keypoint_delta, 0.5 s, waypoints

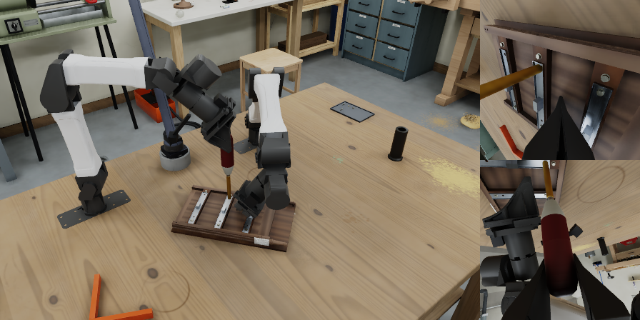R -43 575 885, 71 70 1, -3 1 100, 35. L -15 751 841, -59 81 3, 76 56 -34, 0. Camera 782, -1 58 82, 100 2 0

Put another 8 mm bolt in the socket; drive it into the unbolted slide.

R501497500501499504501499494 L500500499500500502500500502
